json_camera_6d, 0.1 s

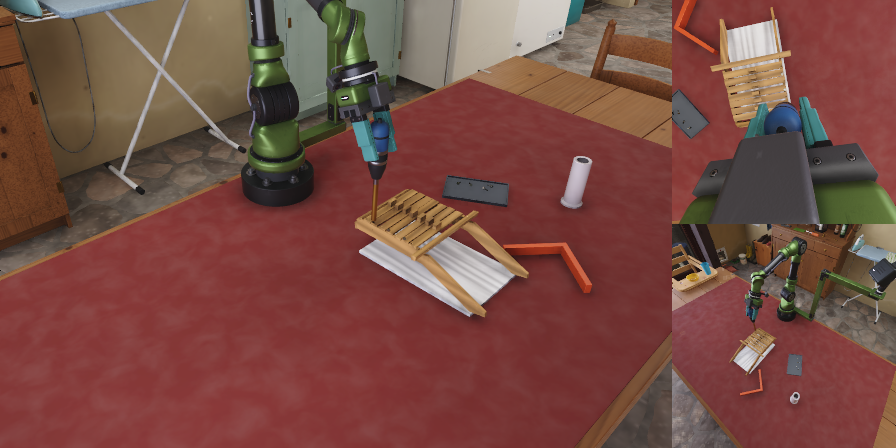R 78 -133 1096, 28 92 27, -69 39 -61, 40. Camera 771, 1 -82 -58
{"arm": {"position": [0.078, -0.133, 1.096], "rotation": [0.665, 0.022, -0.747, -0.694, 0.388, -0.607], "gripper": 0.040}}

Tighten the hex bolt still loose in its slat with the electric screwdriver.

{"arm": {"position": [0.078, -0.134, 1.094], "rotation": [0.664, 0.021, -0.747, -0.694, 0.387, -0.607], "gripper": 0.030}}
